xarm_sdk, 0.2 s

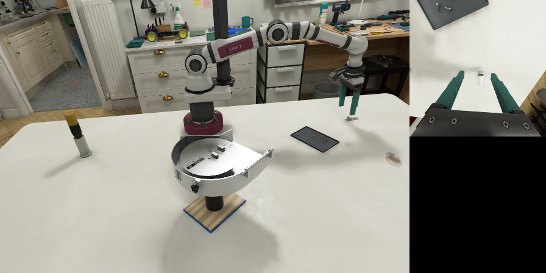R 58 575 71, -2 7 -100, -99 -14 1, 64. Camera 993 50 613, -83 -4 -56, 1 100 -9
arm.set_servo_cartesian([57.9, 575.0, 71.0, 179.2, 3.9, -81.9])
arm.set_gripper_position(675)

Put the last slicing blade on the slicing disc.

arm.set_servo_cartesian([43.3, 596.4, 60.6, 180.2, 7.6, -79.8])
arm.set_gripper_position(612)
